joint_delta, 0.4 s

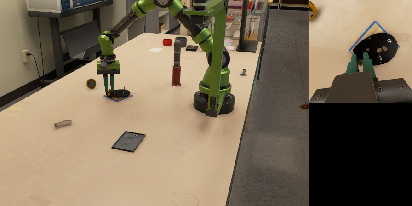R joints -16 38 -13 94 -4 57 47, 457 56 41, 1 0 -100, -89 -46 -1, 15. Camera -181 1260 576, 30 -86 -41, -94 -33 0

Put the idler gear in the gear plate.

R501508500492501506502495
